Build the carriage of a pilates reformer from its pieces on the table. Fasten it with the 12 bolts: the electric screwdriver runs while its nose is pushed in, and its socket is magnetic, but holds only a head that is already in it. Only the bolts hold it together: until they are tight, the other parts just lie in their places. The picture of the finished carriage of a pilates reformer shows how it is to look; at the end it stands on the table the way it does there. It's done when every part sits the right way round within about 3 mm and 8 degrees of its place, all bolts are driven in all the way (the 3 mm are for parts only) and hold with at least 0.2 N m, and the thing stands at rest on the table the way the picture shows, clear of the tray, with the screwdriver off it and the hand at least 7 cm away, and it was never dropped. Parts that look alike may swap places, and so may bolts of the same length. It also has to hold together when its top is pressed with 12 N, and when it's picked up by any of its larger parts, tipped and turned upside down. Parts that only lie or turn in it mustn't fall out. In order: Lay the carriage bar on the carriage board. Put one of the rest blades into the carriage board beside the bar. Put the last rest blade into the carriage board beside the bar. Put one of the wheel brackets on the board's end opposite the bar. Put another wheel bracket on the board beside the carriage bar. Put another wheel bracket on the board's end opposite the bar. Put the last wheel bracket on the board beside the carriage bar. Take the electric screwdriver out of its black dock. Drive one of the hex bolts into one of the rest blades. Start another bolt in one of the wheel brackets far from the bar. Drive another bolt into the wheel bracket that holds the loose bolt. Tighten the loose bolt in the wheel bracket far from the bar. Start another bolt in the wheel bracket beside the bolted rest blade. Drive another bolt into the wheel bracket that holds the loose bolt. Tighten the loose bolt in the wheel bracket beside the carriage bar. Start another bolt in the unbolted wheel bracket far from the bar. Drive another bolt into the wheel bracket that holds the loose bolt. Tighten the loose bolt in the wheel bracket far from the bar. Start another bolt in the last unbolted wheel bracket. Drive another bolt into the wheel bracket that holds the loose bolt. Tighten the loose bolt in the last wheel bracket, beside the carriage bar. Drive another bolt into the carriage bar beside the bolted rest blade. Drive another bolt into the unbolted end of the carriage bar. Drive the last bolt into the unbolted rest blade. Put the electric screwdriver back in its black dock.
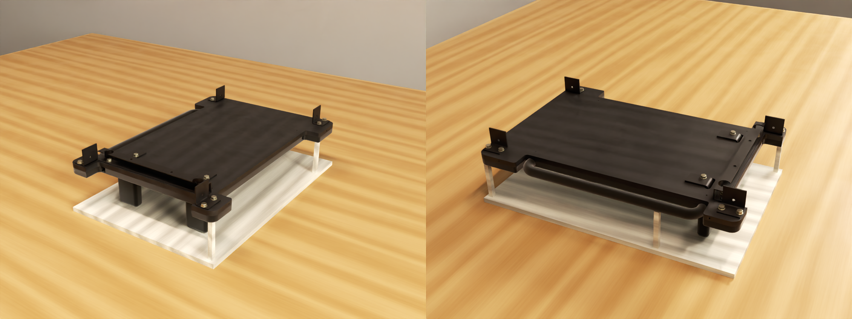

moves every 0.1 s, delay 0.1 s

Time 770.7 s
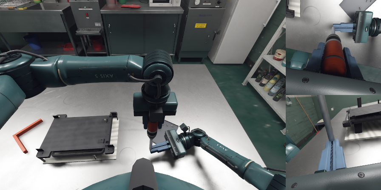C544 R501639315404500473473499596002e585604270 L502597314500600500600500504034e427547314 E500544

hold
R500500499500500501507
hold
hold
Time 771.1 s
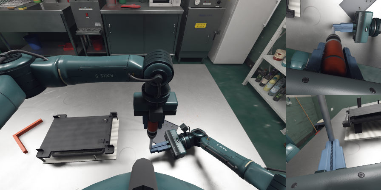C544 R501639315404499474474499596002e585604270 L502597314500600500600500504034e428547314 E500544

hold
hold
R500499500
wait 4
R500500500500500500515
R500500500500500500510
hold
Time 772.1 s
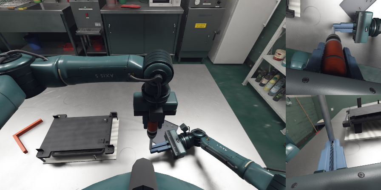C544 R501639315404500473473499596012e585604270 L502597314500600501600500504034e428547314 E500544

hold
hold
hold
hold
hold
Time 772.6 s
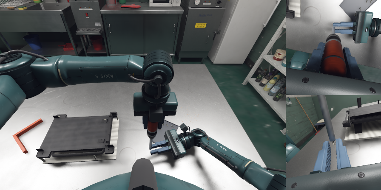C544 R501639315404499474474499596012e585604270 L502598314500600500600500504034e428547314 E500544

hold
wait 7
R506500501499499500500 L499495501
R515499503499499499500 L497489503
R520496507497497493500 L490487511
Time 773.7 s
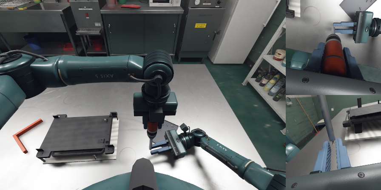C544 R502639315404499473473499596012e585604270 L502597314500600500600500504034e427546314 E500544

R519491511494494483500 L480491522
R517487514491491475500 L471495531
R516485516490489470503 L467496535
R517487517490490467500 L466495535
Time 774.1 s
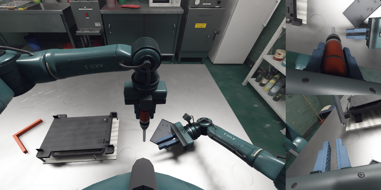C544 R511635320410522462466518592012e592592280 L493593324500600500600500504034e418544312 E500544

R518491519490493465500 L465495535
R518496521492499465497 L466495535
R518500524496504464500 L466495536
R519503524499508465497 L467494536
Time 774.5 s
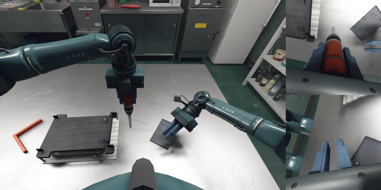C544 R519632329434558452477545586012e591579293 L478592340500600500600500504034e409543309 E500544

R518504525501512466500 L467494537501500500500
R518508525503516466500 L468495535
R518511524506520466500 L470496532
R518515525510525466500 L478499524
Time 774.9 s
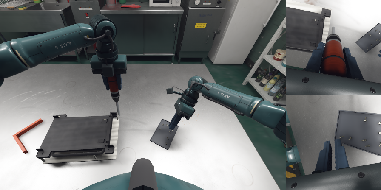C544 R527635340464586465519544588008e589570300 L463590355500600500600500504034e406542308 E500544

R518518526514529467500 L489506513
R515522522515526473500 L497508504
R511524516514520482500
R507525509510512490500
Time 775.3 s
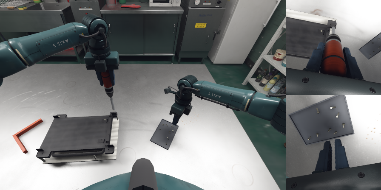C544 R534644351497600492563508577008e585568303 L459592360500600500600500504034e406543308 E500544

R504523503
R501516500 L500499500
hold
hold
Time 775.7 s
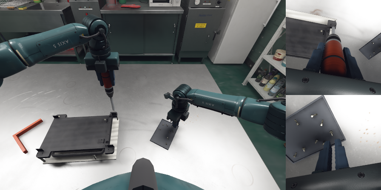C544 R535652353502600498569500572008e583571303 L459592360500600500600500504034e406543308 E500544

hold
R500500500500501500500
hold
R500500499500500500500
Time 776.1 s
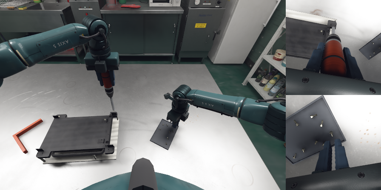C544 R535652353502600498569500572008e583571303 L459592360500600500600500504034e406543308 E500544

hold
hold
R500500500
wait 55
R500503501500499500500 L497501500
R499508502500498500500 L492505501
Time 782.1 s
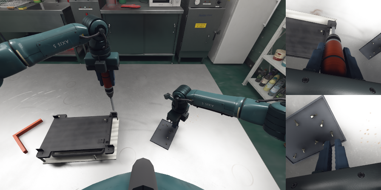C544 R535652353502600498569500572008e583571303 L459592360500600500600500504034e406543308 E500544

R499510501500497500500 L491509502
R499508501 L495510501
R500506501500499500500 L499510500
R500506500 L500508500
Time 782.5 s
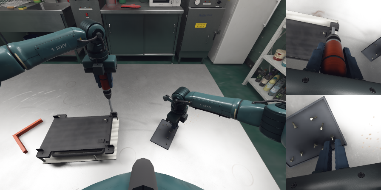C544 R535656353502600498567500574008e581573303 L456596361500600500600500504034e404545307 E500544

R499505500 L500506500
R500505500 L500503500
L500501499
R500502499
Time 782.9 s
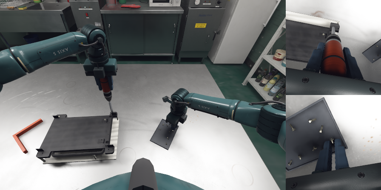C544 R535658353502600498567500575008e580574303 L456599361500600501600500504034e404546307 E500544

hold
L500501500
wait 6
L501500499
hold
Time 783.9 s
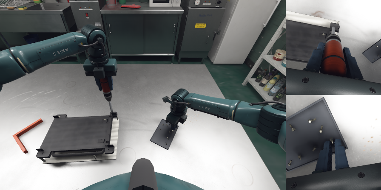C544 R535658353502600498567500575008e581574303 L456599361500600501600500504034e404546307 E500544

L501501499
hold
L501498500
hold
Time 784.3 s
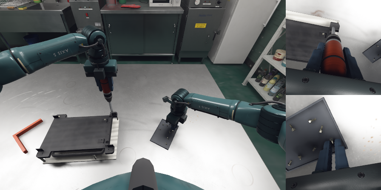C544 R535658353502600498567500575008e581574303 L456599360500600500600500504034e404546307 E500544

L500498501
hold
hold
L500500501
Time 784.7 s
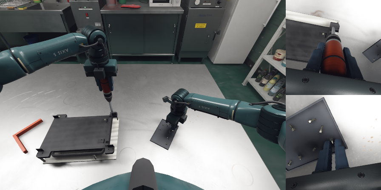C544 R535658353502600498567500575008e581574303 L456599361500600500600500504034e404546307 E500544

hold
hold
hold
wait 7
L500501500
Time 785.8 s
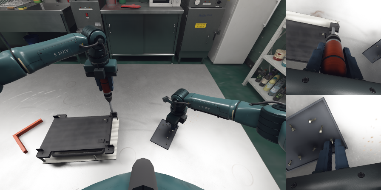C544 R535658353502600498567500575008e581574303 L456600361500600500600500504034e404546307 E500544

L500501499
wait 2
L500500500
hold
L500499500499500500500
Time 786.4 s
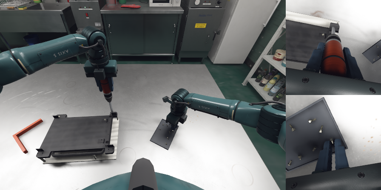C544 R535658353502600498567500575008e581574303 L456600361500600501600500504034e404546307 E500544

hold
hold
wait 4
R500502499500500500497
L500501499
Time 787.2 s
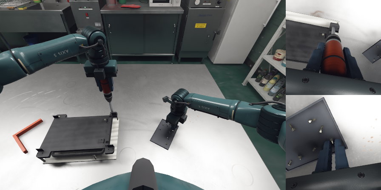C544 R535658353502600498567500575007e581574303 L456600361500600501600500504034e404546307 E500544

L500502499
L499503499
L499504499
R501502500500500500497 L499505499
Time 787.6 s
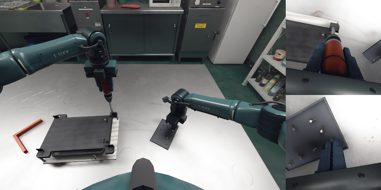C544 R535658353502600498567500575002e581574303 L456600361500600501600500504034e404547307 E500544

R501501500 L500506499
R501494500
R501485500499499500507
R496479496496495504500
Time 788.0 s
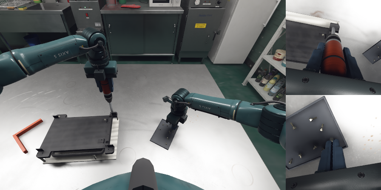C544 R535655353502600498566500575002e582572303 L456601361500600501600500504034e404547307 E500544

R491479489492488509500
R484485481488480518500
R478492473485473527500
R475495468487471534500
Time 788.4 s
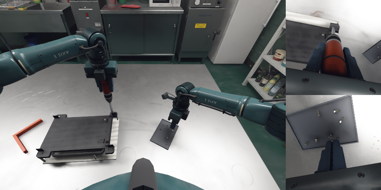C544 R528648345480596479539528588002e585573301 L456601361500600501600500504034e404547307 E500544

R473494467491473538500 L500505499
R472493468496478541500
R472492467500482543500
R471491467507489545500
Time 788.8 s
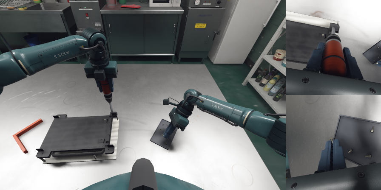C544 R517645332445573459491543590002e587579296 L456601361500600501600500504034e404547307 E500544

R470491469512496544500
R474492473514501537500 L500501499
R478493478514505529500 L500498500
R484494485511506520500
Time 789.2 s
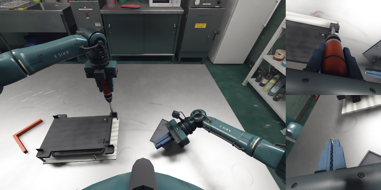C544 R505641318412534467469510594002e593595277 L456600361500600501600500504034e404547307 E500544

R489497490508505512500 L500500500
R494498495505503506500
hold
hold
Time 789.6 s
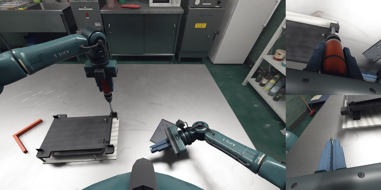C544 R502639315407525474473499596002e593598271 L456600361500600501600500504034e404547307 E500544

hold
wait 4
L500500500499499500500
L500499500499497500500
L501499500499496500500
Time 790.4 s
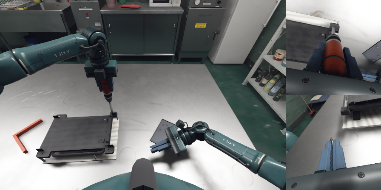C544 R502639315407525474473499596002e593598271 L456600361500600500600500506034e404547307 E500544

L501498500
L500497499
hold
L500496499
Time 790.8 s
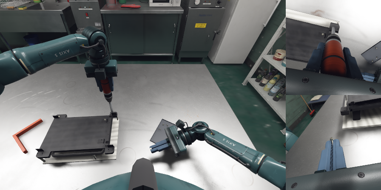C544 R502639315407525474473499596002e593598271 L456600361500600500600500508034e405547307 E500544

L500495500500500500500
L500495500
L500497500
L500494500
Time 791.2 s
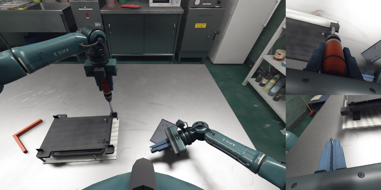C544 R502639315407525474473499596002e593598271 L456599361500600500600500508034e405546307 E500544

L500488500500501500500
L501480499500502500500
L502474498501503500500
L509475491
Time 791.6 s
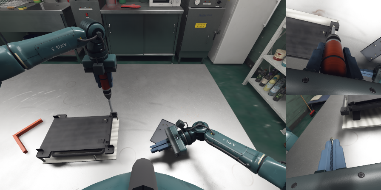C544 R502639315407525474473499596002e593598271 L456592360500600500600500505034e405543307 E500544

L519483478500501500500
L529492468
L533498465
L535501464
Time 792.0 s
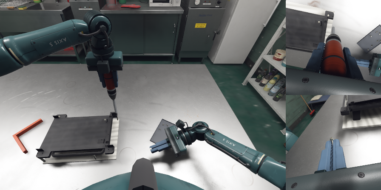C544 R502639315407525474473499596002e593598271 L467588349500600501600500504034e406541308 E500544

L534501465
L534500465
L534500466
L535501466
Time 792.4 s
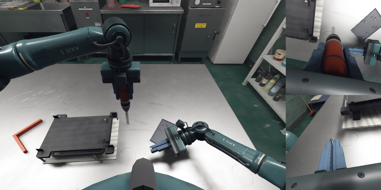C544 R502639315407525474473499596002e593598271 L482588334500600501600500505034e412542310 E500544

L535502465
L533502466
L532501467
L527500472
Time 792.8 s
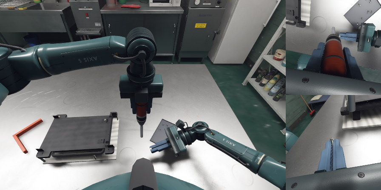C544 R502639315407525474473499596002e593598271 L495589321500600501600500505034e420543313 E500544

L519500480
L510500488
L504499495
hold
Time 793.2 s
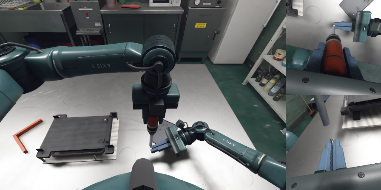C544 R502639315407525474473499596002e593598271 L502590313500600501600500505034e428543314 E500544

L500499500
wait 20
L500503500
L500508501
L500512502
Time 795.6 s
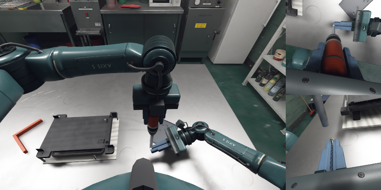C544 R502639315407525474473499596002e593598271 L503590313500600500600500504034e428543314 E500544

L501512502
L501508500
L500505500
L500503500
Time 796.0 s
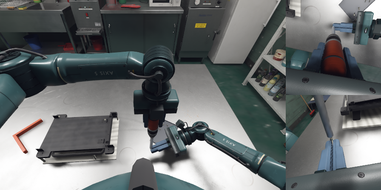C544 R502639315407525474473499596002e593598271 L503596314500600500600500504034e428546314 E500544

L500503500
hold
hold
hold
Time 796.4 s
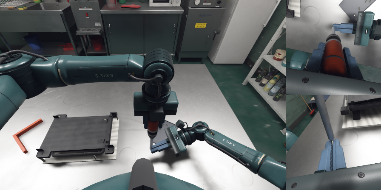C544 R502640315407526474473499596002e593598271 L503597314500600500600500504034e428547314 E500544

hold
hold
hold
hold
hold
L500500499
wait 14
L500500500
hold
hold
hold
hold
L501500500
hold
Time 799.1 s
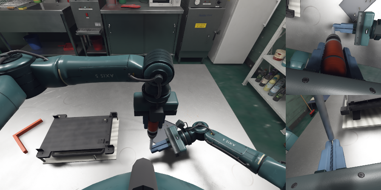C544 R502640315407526474473499596002e593598271 L503597314500600500600500505034e428547314 E500544

hold
L500500499
hold
L499500499
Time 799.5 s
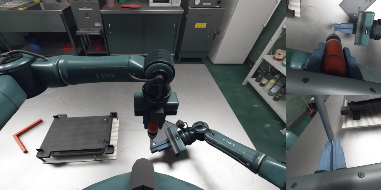C544 R502640315407526474473499596002e593598271 L503597314500600501600500504034e428547314 E500544

L499500500
hold
L500500501
hold
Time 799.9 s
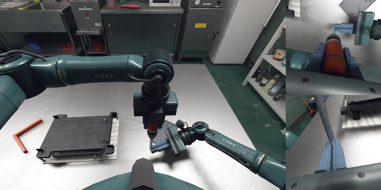C544 R502640315407526474473499596002e593598271 L503597314500600501600500504034e428547314 E500544

L501500500
hold
L501500499
hold
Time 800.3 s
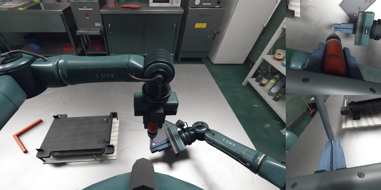C544 R502640315407526474473499596002e593598271 L503597314500600500600500505034e428547314 E500544

L500500498
hold
L499500499
R500499500 L499500500
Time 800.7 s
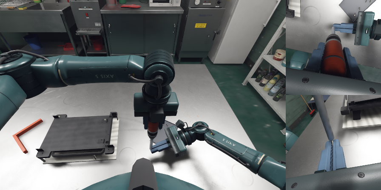C544 R502640315407526474473499596002e593598271 L503597314500600501600500504034e428547314 E500544

hold
L500500500
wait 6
L500502500
L500503500
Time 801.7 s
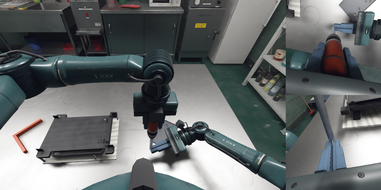C544 R502640315407526474473499596002e593598271 L503597314500600501600500504034e427547314 E500544

L500505500
R500498500499500502500 L500505499
R499498500499500503500 L500504499
R498497500499500505500 L500504499
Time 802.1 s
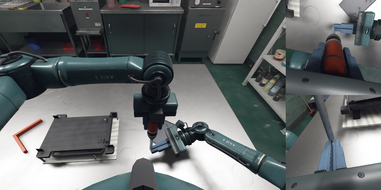C544 R502640315407525474473500596002e593598271 L503598314500600501600500504034e428547314 E500544

R498497500498500508500
R499497500497500511500
R499496500497500512500
R498496500497500512500
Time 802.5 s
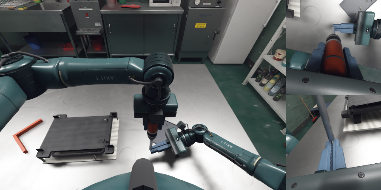C544 R502640315405513473473499596002e589601270 L503598314500600501600500505034e428547314 E500544

R498497500497500511500
R499498500498500508500
R500497500499500505507
hold
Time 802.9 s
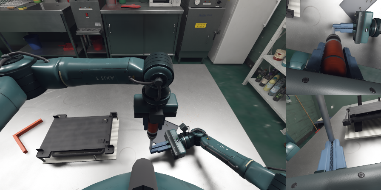C544 R501639315404500473473499596003e585604270 L503598314500600501600500505034e428547314 E500544

hold
L500502500
L500500500
L500498500
